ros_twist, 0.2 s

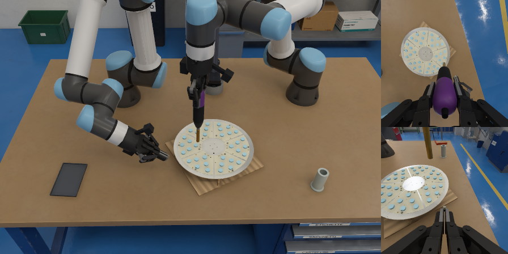R 543 -221 146, 7 81 -58, 100 -8 1, 2. L 520 -95 383, 1 0 -100, 93 -38 1, 35. Camera 1305 -138 1034, -71 2 -70, 2 100 0

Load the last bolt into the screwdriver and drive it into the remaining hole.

right_twist: {linear: {x: -0.028, y: 0.205, z: 0.054}, angular: {x: 0.64, y: 0.07, z: 1.12}}
right_gripper: {position: 0.000}
left_twist: {linear: {x: 0.000, y: 0.000, z: 0.000}, angular: {x: 0.00, y: 0.00, z: 0.00}}
left_gripper: {position: 0.025}
